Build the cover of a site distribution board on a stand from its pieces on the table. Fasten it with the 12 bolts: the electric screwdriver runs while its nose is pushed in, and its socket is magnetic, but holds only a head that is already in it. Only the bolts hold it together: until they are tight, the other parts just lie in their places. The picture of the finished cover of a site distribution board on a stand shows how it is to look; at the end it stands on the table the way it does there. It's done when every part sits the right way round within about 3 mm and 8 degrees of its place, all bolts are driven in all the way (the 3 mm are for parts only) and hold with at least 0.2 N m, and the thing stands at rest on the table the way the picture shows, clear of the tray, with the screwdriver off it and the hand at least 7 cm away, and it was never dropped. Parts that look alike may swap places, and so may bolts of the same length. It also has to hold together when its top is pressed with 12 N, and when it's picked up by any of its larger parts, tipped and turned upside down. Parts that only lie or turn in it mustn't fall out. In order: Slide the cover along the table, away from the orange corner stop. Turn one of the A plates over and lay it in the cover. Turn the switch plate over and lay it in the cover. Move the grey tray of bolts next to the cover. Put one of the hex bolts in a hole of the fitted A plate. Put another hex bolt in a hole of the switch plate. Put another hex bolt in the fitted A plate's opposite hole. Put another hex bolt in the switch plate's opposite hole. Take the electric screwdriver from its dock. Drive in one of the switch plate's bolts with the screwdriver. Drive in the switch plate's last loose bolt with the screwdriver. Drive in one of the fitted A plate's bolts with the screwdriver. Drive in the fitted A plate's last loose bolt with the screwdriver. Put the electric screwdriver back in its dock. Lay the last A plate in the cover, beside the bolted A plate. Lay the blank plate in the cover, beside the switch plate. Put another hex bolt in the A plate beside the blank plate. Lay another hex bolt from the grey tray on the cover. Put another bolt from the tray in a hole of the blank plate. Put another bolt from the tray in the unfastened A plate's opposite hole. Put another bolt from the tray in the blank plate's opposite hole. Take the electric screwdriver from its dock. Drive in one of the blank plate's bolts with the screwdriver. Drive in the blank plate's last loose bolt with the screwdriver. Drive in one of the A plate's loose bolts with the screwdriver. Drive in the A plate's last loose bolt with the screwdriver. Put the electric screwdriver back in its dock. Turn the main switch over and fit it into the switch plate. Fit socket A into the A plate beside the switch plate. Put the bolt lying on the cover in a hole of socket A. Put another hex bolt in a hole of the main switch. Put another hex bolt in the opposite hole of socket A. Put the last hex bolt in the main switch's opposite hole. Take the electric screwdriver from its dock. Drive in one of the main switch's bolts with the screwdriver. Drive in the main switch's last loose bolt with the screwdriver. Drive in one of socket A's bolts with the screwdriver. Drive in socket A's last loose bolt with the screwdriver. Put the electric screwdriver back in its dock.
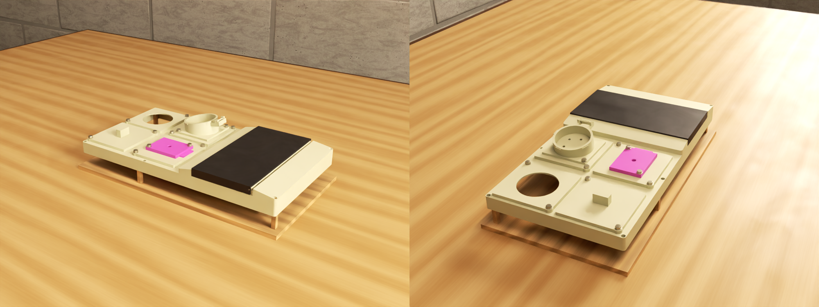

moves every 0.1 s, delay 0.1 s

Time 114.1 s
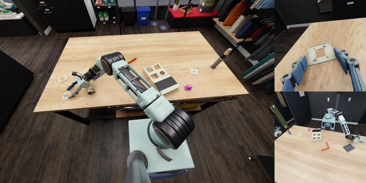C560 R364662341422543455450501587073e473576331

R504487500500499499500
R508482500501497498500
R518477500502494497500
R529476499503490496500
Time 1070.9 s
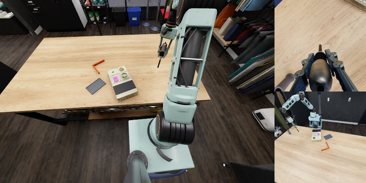C560 R550615399492599485408499540031e540522327

R546492504504501498500
R546493504504501498500
R547493504504502497500
R547494504504502497500
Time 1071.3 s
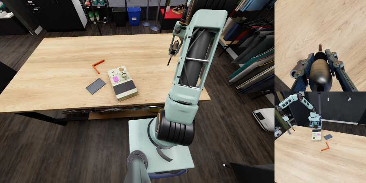C560 R571612401495599491409499541031e548522326

R546494504504501497500
R545494503504501497500
R546493503504501497500
R541494503503501498500
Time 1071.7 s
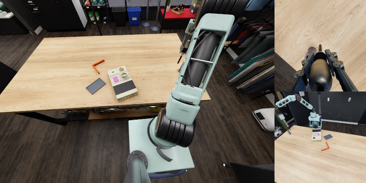C560 R591610403499600496410500543031e556525327

R530496503503501499500
R519498502502501499500
R508499500
R501499500500500499500
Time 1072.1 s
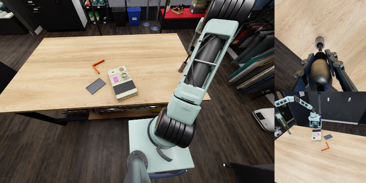C560 R605608404500600500411500545031e562529327

hold
hold
hold
hold
hold
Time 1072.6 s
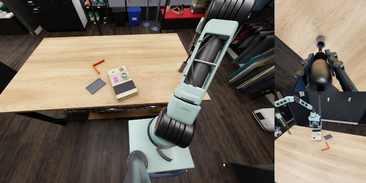C560 R606608404501600500411501545031e562529328

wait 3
R500501500
R499503499
R498509499
R498515500
